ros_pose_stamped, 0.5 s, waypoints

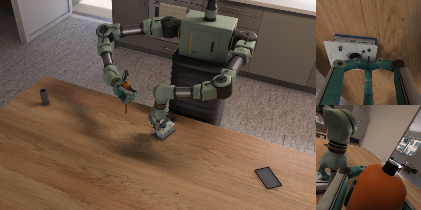R 516 -235 218, 62 79 3, 78 -61 -14, 0, tips 0 0 136, -16 -16 79, 1 -1 85. L 477 -105 49, -2 -7 -100, 96 28 -3, 1, tips 0 9 131, 7 -4 131, -7 -4 131. Base. Camera 1637 313 1158, -74 -27 -61, -37 93 4
right_pose: {position: {x: 0.5157, y: -0.2354, z: 0.2185}, orientation: {x: -0.646, y: -0.261, z: -0.621, w: 0.358}}
right_gripper: {position: 0.0004}
right_thumb: {thumb_x: 0.0000, thumb_y: 0.0001, thumb_z: 0.1358}
right_index: {index_x: -0.0156, index_y: -0.0162, index_z: 0.0787}
right_middle: {middle_x: 0.0013, middle_y: -0.0014, middle_z: 0.0854}
left_pose: {position: {x: 0.4770, y: -0.1052, z: 0.0489}, orientation: {x: 0.599, y: 0.800, z: -0.032, w: 0.014}}
left_gripper: {position: 0.0009}
left_thumb: {thumb_x: 0.0000, thumb_y: 0.0085, thumb_z: 0.1310}
left_index: {index_x: 0.0070, index_y: -0.0042, index_z: 0.1310}
left_middle: {middle_x: -0.0074, middle_y: -0.0044, middle_z: 0.1308}
base: {forward: 0.0000, left: 0.0000, turn_left: 0.000}

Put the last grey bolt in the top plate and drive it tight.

right_pose: {position: {x: 0.5156, y: -0.2353, z: 0.2188}, orientation: {x: -0.648, y: -0.262, z: -0.619, w: 0.358}}
right_gripper: {position: 0.0016}
right_thumb: {thumb_x: 0.0000, thumb_y: 0.0002, thumb_z: 0.1357}
right_index: {index_x: 0.0194, index_y: 0.0023, index_z: 0.0198}
right_middle: {middle_x: -0.0127, middle_y: 0.0136, middle_z: 0.0194}
left_pose: {position: {x: 0.4769, y: -0.1052, z: 0.0491}, orientation: {x: 0.599, y: 0.800, z: -0.032, w: 0.014}}
left_gripper: {position: 0.0104}
left_thumb: {thumb_x: 0.0000, thumb_y: 0.0135, thumb_z: 0.1318}
left_index: {index_x: 0.0110, index_y: -0.0068, index_z: 0.1317}
left_middle: {middle_x: -0.0114, middle_y: -0.0068, middle_z: 0.1318}
base: {forward: -0.0001, left: 0.0000, turn_left: 0.000}
